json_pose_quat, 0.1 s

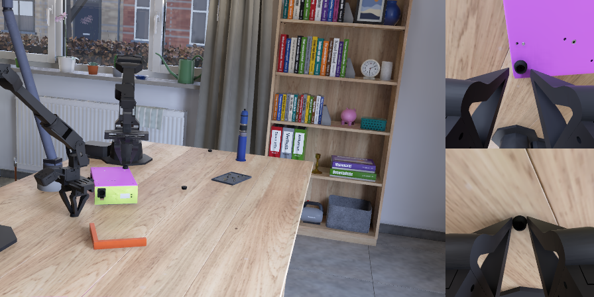R 197 -213 773, 0 -1 -100, 88 -47 0, 20. L 211 120 855, 0 0 -100, -92 -39 0, 29. Camera 897 -1465 1298, -21 95 -22, 97 23 7
{"right": {"position": [0.197, -0.213, 0.773], "rotation": [0.003, 0.857, 0.515, -0.004], "gripper": 0.020}, "left": {"position": [0.211, 0.120, 0.855], "rotation": [0.002, -0.833, 0.553, 0.000], "gripper": 0.029}}

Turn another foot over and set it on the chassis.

{"right": {"position": [0.198, -0.211, 0.785], "rotation": [0.000, 0.857, 0.515, -0.002], "gripper": 0.016}, "left": {"position": [0.213, 0.139, 0.864], "rotation": [0.002, -0.839, 0.545, 0.001], "gripper": 0.033}}
